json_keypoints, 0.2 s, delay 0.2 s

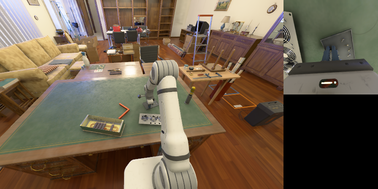R 605 -7 16, 1 -6 -100, 100 5 1, 7. Base. Camera 7 140 709, 74 -9 -66, -12 -99 0
{"arm": {"points": [603.1, 0.0, 135.5, 591.2, -8.0, 15.6, 617.9, -6.6, 15.8]}, "base": [0.0, 0.0, 0.000]}

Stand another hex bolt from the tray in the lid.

{"arm": {"points": [603.0, 0.1, 140.8, 590.6, -7.8, 21.0, 617.3, -6.4, 21.1]}, "base": [0.2, 0.0, 0.000]}
